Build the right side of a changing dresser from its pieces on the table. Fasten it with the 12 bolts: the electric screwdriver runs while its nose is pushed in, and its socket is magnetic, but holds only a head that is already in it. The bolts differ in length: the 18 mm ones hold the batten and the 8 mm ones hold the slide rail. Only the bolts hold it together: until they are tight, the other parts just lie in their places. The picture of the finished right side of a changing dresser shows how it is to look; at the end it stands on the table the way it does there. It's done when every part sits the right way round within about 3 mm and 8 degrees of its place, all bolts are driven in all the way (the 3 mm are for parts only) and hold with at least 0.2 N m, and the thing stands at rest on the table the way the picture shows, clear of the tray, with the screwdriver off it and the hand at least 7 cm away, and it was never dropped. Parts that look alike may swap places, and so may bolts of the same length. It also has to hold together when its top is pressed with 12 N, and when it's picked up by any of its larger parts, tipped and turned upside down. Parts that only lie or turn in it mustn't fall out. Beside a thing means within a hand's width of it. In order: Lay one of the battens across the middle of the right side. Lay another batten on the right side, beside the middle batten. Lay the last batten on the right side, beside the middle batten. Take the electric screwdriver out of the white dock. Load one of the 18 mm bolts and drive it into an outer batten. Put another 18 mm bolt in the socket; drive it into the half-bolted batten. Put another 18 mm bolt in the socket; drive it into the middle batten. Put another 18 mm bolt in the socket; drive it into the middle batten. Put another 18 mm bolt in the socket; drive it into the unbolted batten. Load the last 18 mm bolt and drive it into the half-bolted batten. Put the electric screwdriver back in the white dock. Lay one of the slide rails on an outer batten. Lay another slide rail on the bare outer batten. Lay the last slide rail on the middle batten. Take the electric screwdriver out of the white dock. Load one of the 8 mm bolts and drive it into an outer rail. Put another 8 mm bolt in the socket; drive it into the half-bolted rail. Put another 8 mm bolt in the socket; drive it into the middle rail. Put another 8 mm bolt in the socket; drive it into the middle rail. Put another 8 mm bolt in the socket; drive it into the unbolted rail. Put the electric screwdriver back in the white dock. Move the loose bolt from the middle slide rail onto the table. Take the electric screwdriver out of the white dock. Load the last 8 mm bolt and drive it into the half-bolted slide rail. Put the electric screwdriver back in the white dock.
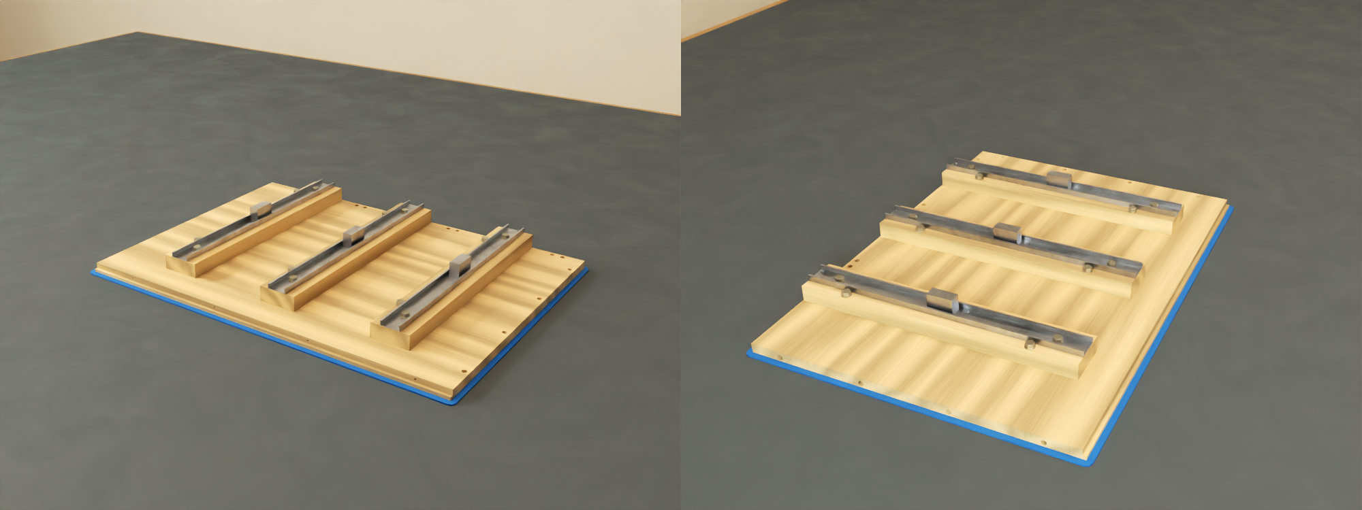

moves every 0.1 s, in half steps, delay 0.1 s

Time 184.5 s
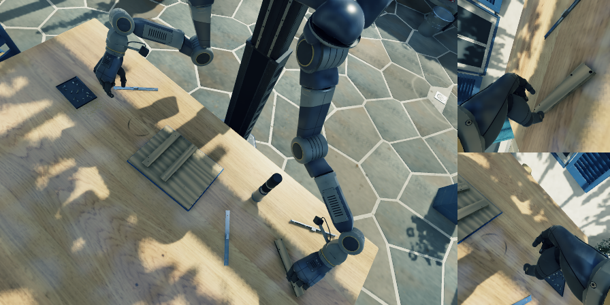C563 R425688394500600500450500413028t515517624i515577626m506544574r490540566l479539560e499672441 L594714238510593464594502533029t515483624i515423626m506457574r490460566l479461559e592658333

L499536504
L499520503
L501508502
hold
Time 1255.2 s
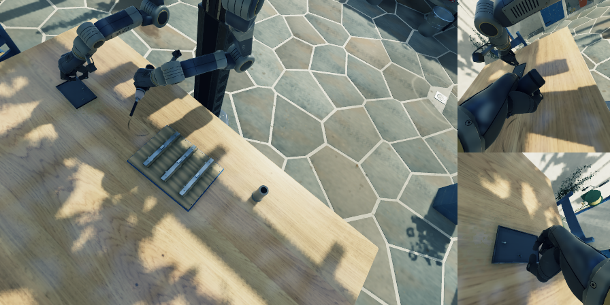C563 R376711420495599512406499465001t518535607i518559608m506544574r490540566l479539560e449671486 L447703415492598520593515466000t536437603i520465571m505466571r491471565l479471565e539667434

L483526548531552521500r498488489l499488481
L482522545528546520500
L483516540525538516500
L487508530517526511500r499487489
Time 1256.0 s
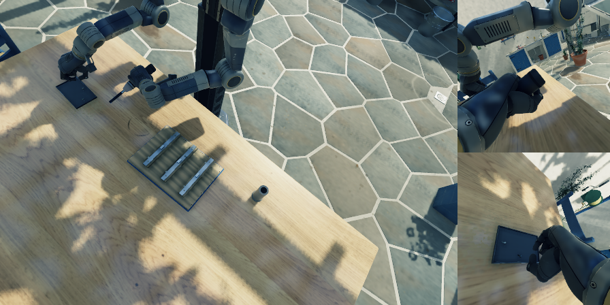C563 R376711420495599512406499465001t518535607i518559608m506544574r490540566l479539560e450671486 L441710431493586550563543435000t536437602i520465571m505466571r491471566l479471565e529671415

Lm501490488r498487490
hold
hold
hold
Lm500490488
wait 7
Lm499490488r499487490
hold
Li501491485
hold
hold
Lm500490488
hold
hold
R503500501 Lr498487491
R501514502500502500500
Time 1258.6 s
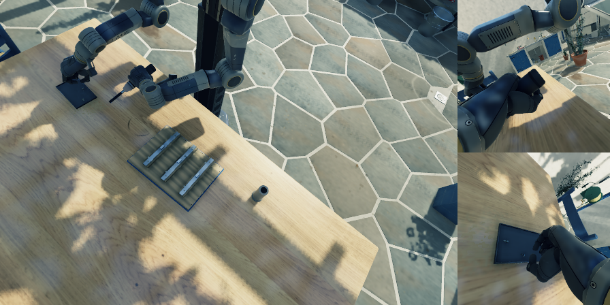C563 R376717420496599512405500469001t518535607i518559608m506544574r490540566l479539560e449671486 L441710431492586550563544435000t536437602i519465571m505466571r491471566l479471565e529671415

R503530503500502500500 Ll500488481
R504518501500508500500
R506510500500518500500 Li502491485r499487490
R507504502500532500500 Lm501490488
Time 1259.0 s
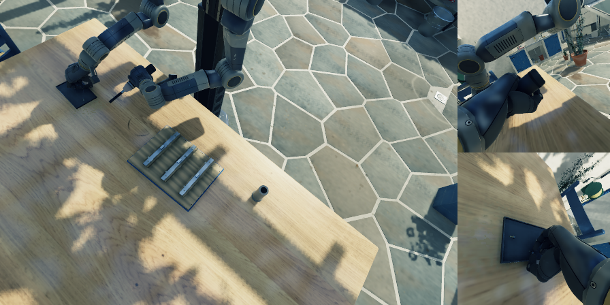C563 R376725420497599512404500473001t518535607i518559608m506544574r490540566l479539560e449671487 L441710431492586550563544435000t536437602i519465571m505466571r491471566l479471565e529671415

R511500502500544500500e439500501 Ll499488481
R511500502500550500500t500499500
R507500502500552500500
R508500497500552500500
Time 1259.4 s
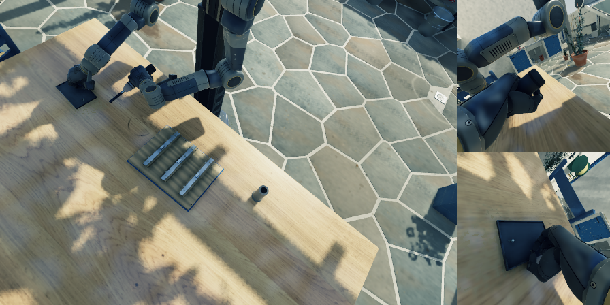C563 R378726420500599512400500503001t518536606i518559608m506544574r490540566l479539560e437671486 L441710430492586550563544435000t536437603i520465571m506466571r491471566l479471565e529671415

R508498497500554500500
R508498497500550500500t500498501 Lm500490488
R505494496499544498500
R501484497499530498500
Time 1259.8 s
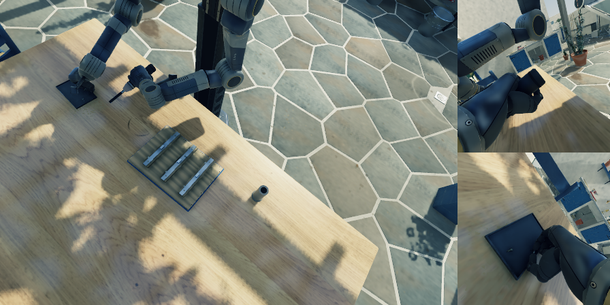C563 R379726420504599511409499542001t518535606i518559608m506544574r490540566l479539560e424668478 L441710431492586550563544435000t536437603i520465571m506466571r491471566l479471565e529671415

R497472499500514500500
R498456501t500501500
R501446502 Lm499490488r498487490
R501450502
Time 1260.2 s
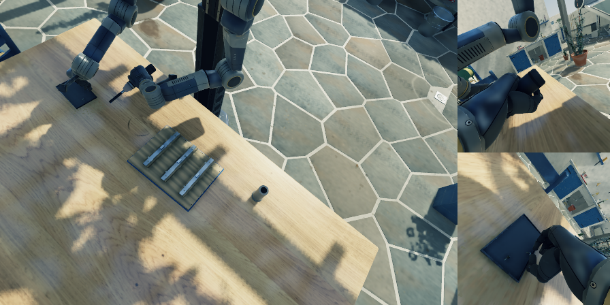C563 R379720419506599510416500554002t518534606i518559608m506544574r490540566l479539560e421667475 L441710430492586550563544435000t536437603i520465571m506466571r491471566l479471565e529671415

R503462501e487494498
R503480501 L500498500
hold
hold
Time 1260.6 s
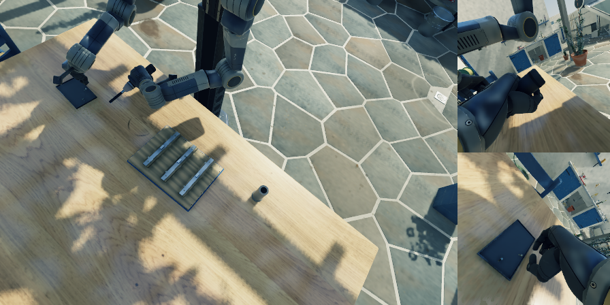C563 R379712419506599510416500554001t518535606i518559608m506544574r490540566l479539560e419666475 L441710430492586550563544435000t536437603i520465571m505466571r491471566l479471565e529671415

hold
hold
Lm500491487
hold
hold
hold
hold
hold
hold
Lm501490488
hold
hold
hold
Ll498488481
hold
hold
Lm500491487l499488481
hold
hold
hold
hold
Lm499490488
hold
Lr499487490
Ll500488481
hold
hold
Ll499488481
Lm500491487
hold
hold
hold
hold
hold
hold
Lm501490488
hold
Lr498487491
hold
hold
hold
Lm500491488
hold
hold
hold
Lr499487490
hold
Lm499491487
hold
hold
hold
hold
hold
Li501492485
Lm500490488
hold
Lr498487490
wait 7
Lm501491487
hold
hold
R501496502500498500500
R500488500499492498500
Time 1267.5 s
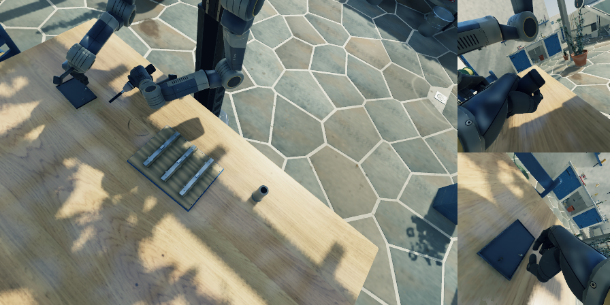C563 R379712419507599510416500554001t518535606i518559608m506544574r490540566l479539560e419666475 L441710431492586550563544435000t536437603i519465571m506466571r491471566l479471565e529671415

R500480500499482496500
R501470502497466497500 Lm500490488
R503462501496452495500
R503458501495446491500
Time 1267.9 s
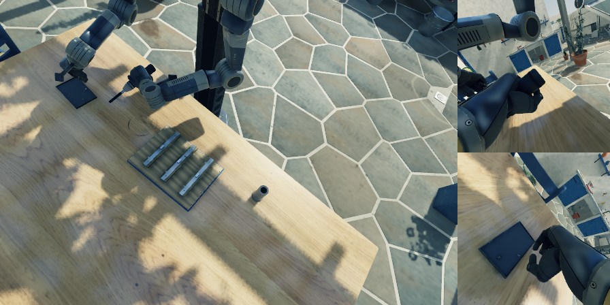C563 R379708419507599510409502541001t518535606i518559608m506544574r490540566l479539560e421667478 L441710430492586550563544435000t536437603i519465571m506466571r491471566l479471565e529671415

R501460502493442492500 Ll498488481
R501464502493440492500
R500468500495440493500e526506525 Li502492485
R500470500495440493500
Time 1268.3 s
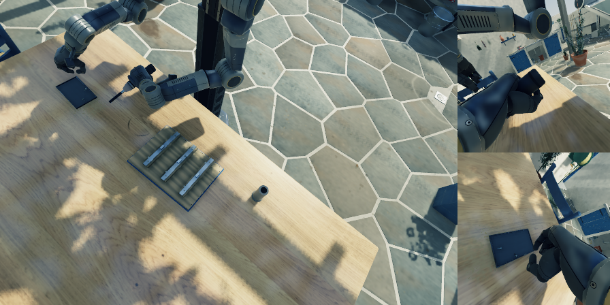C563 R379699419510599509400510498001t518535606i518559608m506544574r490540566l479539560e429669485 L441710431492586550563544435000t536437603i519465571m506466571r491471566l478471565e529671415

R500472500495442491500 Ll499488481
R500472500493442492500
R500476500493440492500
R501480502495440491500 Lm499491487
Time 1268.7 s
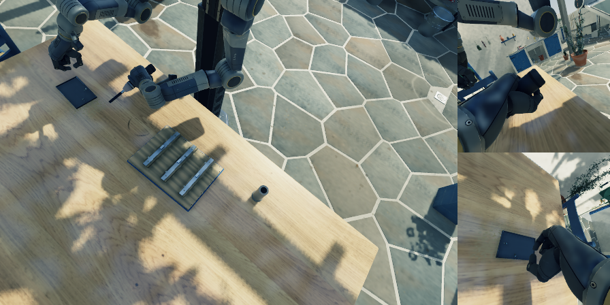C563 R379693419511599510412514454001t518535606i518559608m506544574r490540566l479539560e432670489 L441710431492586550563544435000t536437603i520465571m506466571r491471566l478471565e529671415

R500484500495440491500
R500492500495440491500e462488518
R500500500493440492500
R500506500493440492500 Ll500488480
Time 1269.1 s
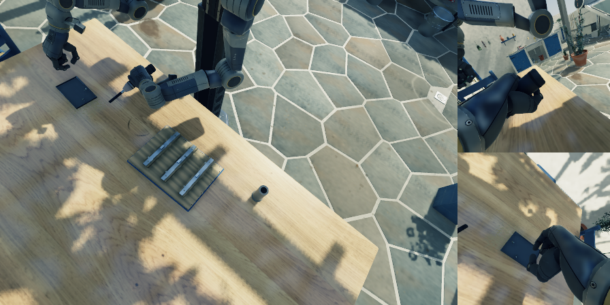C563 R378690418513599511443517419001t518535606i518559608m506544574r490540566l479539560e426668491 L441710431492586550563544435000t536437603i520465571m505466571r491471566l478471565e529671415

R502512499495442491500 Lr499487491
R502518499495442491500 Lm500490488
R502522499493440492500
R502524499493440492500
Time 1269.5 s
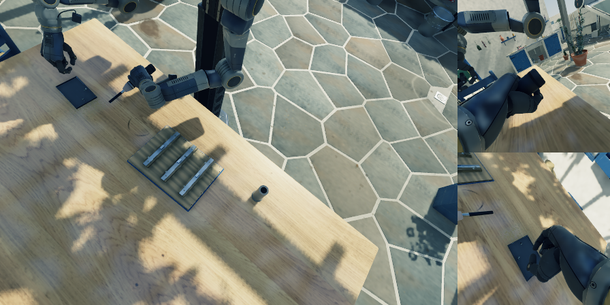C563 R378693418514598513486515402001t518535606i518559608m506544574r490540566l479539560e417665494 L441710431492586550563544435000t536437603i520465571m505466571r491471566l479471565e529671415

R502526499495442491500
R503530501495442491500e446472492
R503532501493440492500
R502534499493440492500
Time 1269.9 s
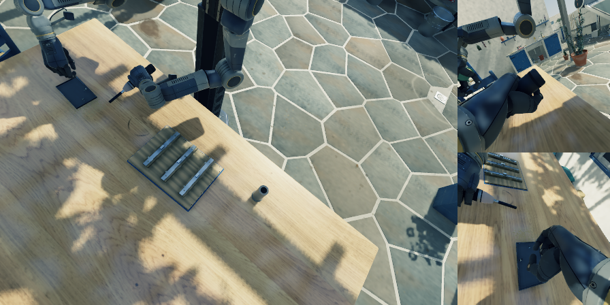C563 R378699418514598515532510406001t518535606i518559608m506544574r490540566l479539560e406659493 L441710431492586550563544435000t536437603i520465571m505466571r491471566l479471565e529671415

R502536499495442491500
R502536499495446491500
R502534499494454494500
R503526501495468498500 Lm501491487
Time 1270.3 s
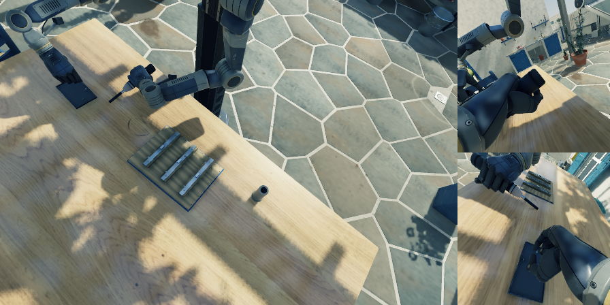C563 R378708418514598517570503428001t518535606i518559608m506544574r490540566l479539560e396653485 L441710431492586550563544435000t536437603i520465571m505466571r491471566l479471565e529671415

R503516501497482499500 Ll499488481
R503506501500492500500 Lr498487490
hold
R503498501500500500500
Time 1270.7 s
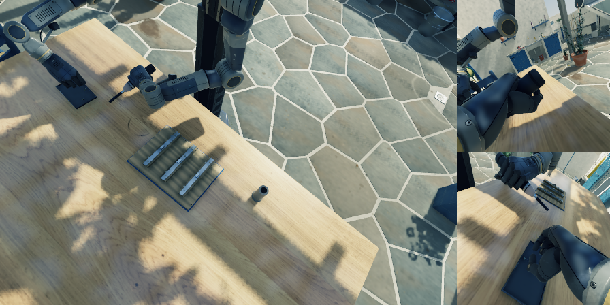C563 R378712418513598517581500441001t518535606i518559608m506544574r490540566l479539560e394651480 L441710431492586550563544435000t536437603i520465571m506466571r491471566l479471565e529671415

hold
Lm500490488
hold
hold
hold
Li501491485
hold
Lm499491487
hold
hold
hold
hold
Lr499487490
hold
Lm500490488
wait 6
Lm501491487
hold
hold
Li502492485
hold
R503500501
R503514501500502500500 Lm500490488l498489480
R503530501500504500500
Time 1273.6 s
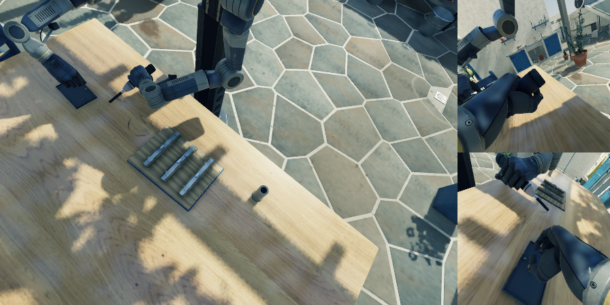C563 R378712418513598517581500441001t518535606i518559608m506544574r490540566l479539560e394651480 L441710431492586550563544435000t536437603i520465571m506466571r491471566l479471565e529671415

R503542501501506502500
R503548501501506502500
R502542499500504500500 Ll499488481
R500530500 Lr498487491
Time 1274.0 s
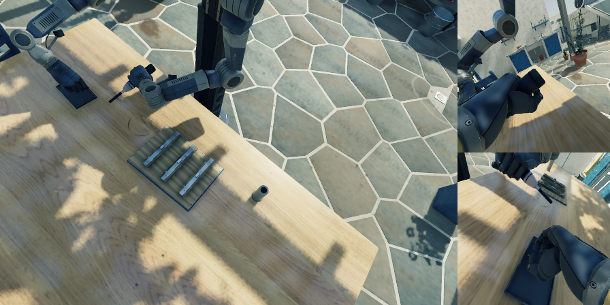C563 R378721418513598517578500438001t518535606i518559608m506544574r490540566l479539560e395652478 L441710431492586550563544435000t536437603i520465571m506466571r491471566l478472565e529671415

R502518499
R503512501 Lm499491488l499488480
R504508501
R502506499
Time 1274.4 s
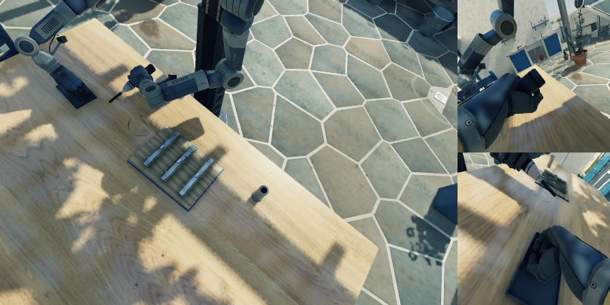C563 R378726418514598517578500438001t518535606i518559608m506544574r490540566l479539560e396652476 L441710431492586550563544435000t536437603i520465571m506466571r491471566l479471565e529671415

hold
R503504501 Ll500488480
Ri500499500
Rt500503499i500497499m500500498r500501498l500501498
Rt500504498i501495498m500500497r500500497l501500497
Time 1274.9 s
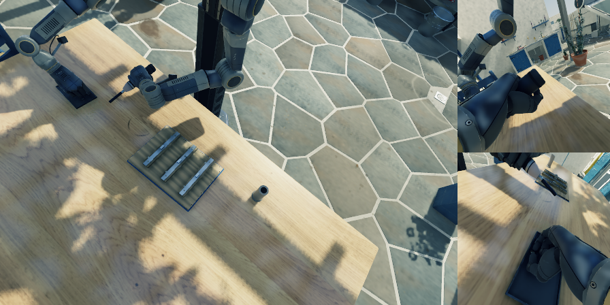C563 R378727418513598517578500438001t518535606i519559607m506544574r490540566l479539560e396652476 L441710431492586550563544435000t536437603i520465571m505466571r491471566l479471565e529671415

Rm500500497r500500497l501500497
Rt500502500i500498500m500500497r500500497l501500497 Lm500491487
Rt500500501i500501501m500500497r500500497
Rt499499502i499502502m500500497r500500497l500500498
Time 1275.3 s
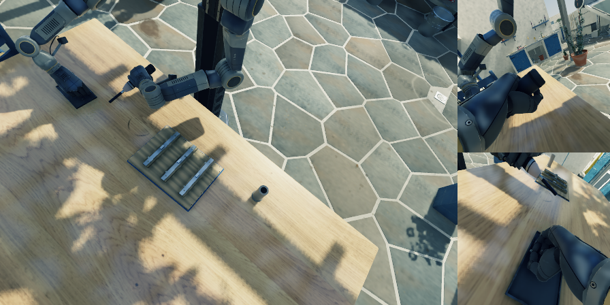C563 R378727418513598517578500438000t518539604i519554605m506544570r490540563l480539556e396652475 L441710431492586550563544435000t536437603i520465571m505466571r491471566l479471565e529671415

Rt499498502i499503502m500500497r500501498l500501499
Rm500500499l499501499 Lr499487490
Rt500497502m500500501r500501501l500501501
R503500501m500500503r500500502l500500502
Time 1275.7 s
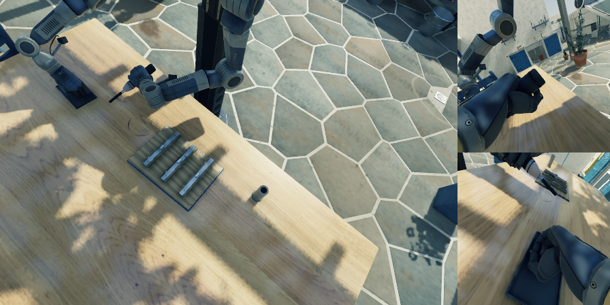C563 R378727418513598517578500438000t518539604i519555606m507544567r490541560l479540554e396652475 L441710431492586550563544435000t536437603i520465571m505466571r491471566l479471565e529671415

R503498501i500503502m500500503 Lm501490488
R503498503m500500503r500500502l500499502
R504498505t500498501i500502501 Ll499488481
R504500505m500500502r500500502
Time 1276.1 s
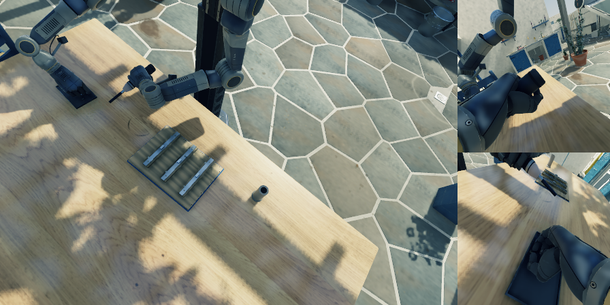C563 R378727418513598517578500438000t518537606i519558607m507543571r490541562l479539557e396652476 L441710431492586550563544435000t536437603i520465571m506466571r491471566l479471565e529671415

R503504503l500500501 Li501492485
hold
Lm500491487
hold
Rm500500501r500500501 Lr498487490
hold
Rt500501500i500498500
Rt500503499i500496499m500500498r500500498l500500499 Lm499490488
Rm500500497r500500497l501500498
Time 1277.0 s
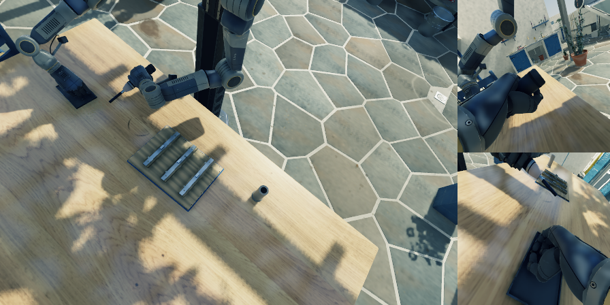C563 R378727418513598517578500438000t518537605i519558607m507543573r490541565l479539558e396652476 L441710431492586550563544435000t536437602i520465571m506466571r491471566l479471565e529671415

Rm500500497
Rm500500497r499500497l501501498
Rm500500497l500500498
Rm500500497r500500497l500500498
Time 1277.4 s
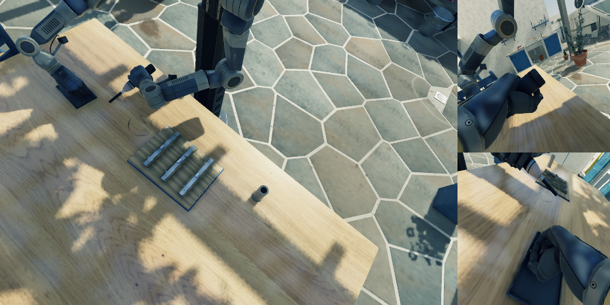C563 R378727418513598517578500438000t518540604i519554606m507543569r490541562l479540556e396653476 L441710431492586550563544435000t536437602i519465571m505466571r491471566l479471565e529671415

Rt500501501r500501498l500501498
R503500501t500503500i500497500m500501498r500501498 Lm500491487
R503496501t500504499i501497499m500501498r500501498l500501498
R504490501m500501498r500501498
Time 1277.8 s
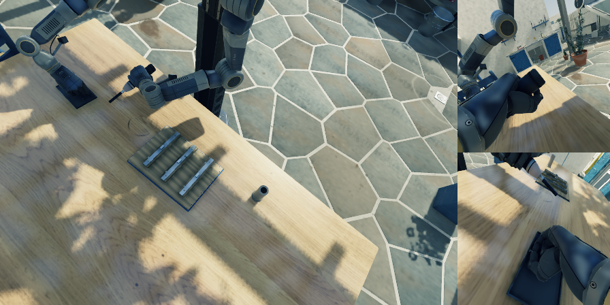C563 R378727418513598517578500438000t518540605i519554606m507544566r490541559l479541553e396653476 L441710431492586550563544435000t536437602i519465571m505466571r491471566l479471565e529671415

R504486501t500504498i501496498m500501498r500501498l500501498
R503482501e495496510
R503480501i500495498r500501499
R502484499t500504498m500500499 Lm501490488
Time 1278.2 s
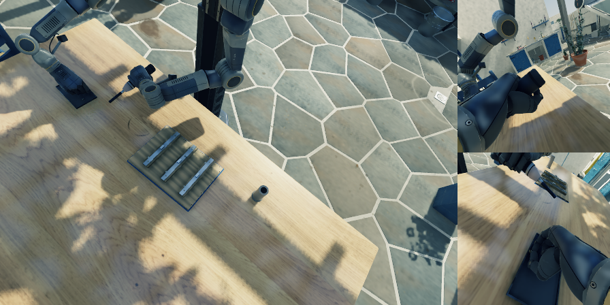C563 R378725418513598517578500438000t518541605i520554607m507545564r490542557l478542551e396653478 L441710431492586550563544435000t536437602i519465571m505466571r491471566l479471565e529671415

R502492499
hold
Rt501505498 Lr499487491
Ll498489480
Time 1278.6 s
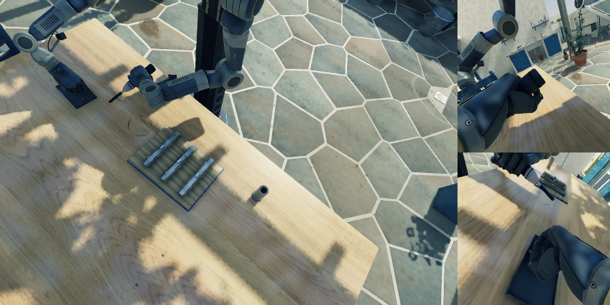C563 R378723418513598517578500438000t518540605i519553607m507545563r490543556l478542551e395652478 L441710431492586550563544435000t536437602i519465571m506466571r491471566l479471565e529671415

hold
hold
Lm500491487l499488481
hold
R506492498 L504504501
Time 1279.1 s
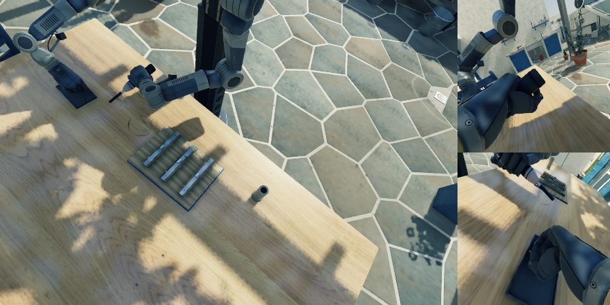C563 R378723418513598517578500438000t518541606i519553607m507545563r490543556l478542551e395652478 L441710431492586550563544435000t536437602i520465571m506466571r491471566l478471565e529671415

R510482492500498500500 L507516502
R522470479 L507534502
R540458462500500500500 L506552500m499490488r498487490l499488480
R554460449500504500500 L506556498i502492485
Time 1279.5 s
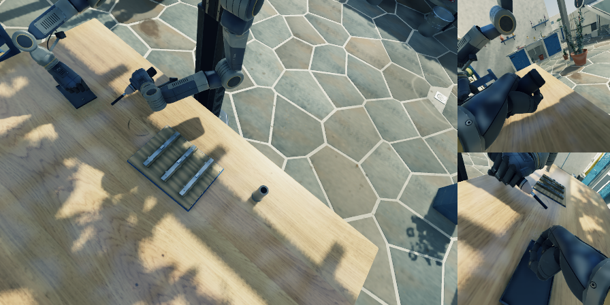C563 R381718415513598517579500438000t518541606i519553607m507545563r490543556l478542551e396653479 L442716431492586550563544436000t536437602i520465571m506466571r491471566l479471565e529671415

R565472438499510498500 L501548497
R572488434501512497500e513508478 L498536494l500488480
R574504433501512497500 L497526492
R568520435499512498500 L498518494
